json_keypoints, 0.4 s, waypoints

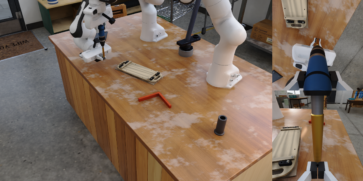R 577 -131 96, -17 98 -14, 99 17 0, 1. L 576 -121 293, -2 3 -100, 93 37 0, 36. Camera 1173 1180 917, -43 -67 -60, -84 55 -2
{"right": {"points": [597.0, -248.4, 112.6, 566.3, -133.1, 96.0, 587.3, -129.5, 95.9]}, "left": {"points": [577.8, -125.1, 412.8, 601.9, -110.7, 292.8, 549.8, -131.7, 293.0]}}

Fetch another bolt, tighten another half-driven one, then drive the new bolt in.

{"right": {"points": [597.0, -248.6, 112.5, 566.9, -133.2, 96.1, 586.6, -129.8, 96.0]}, "left": {"points": [577.8, -125.0, 411.9, 585.2, -117.3, 292.0, 566.7, -124.8, 292.0]}}
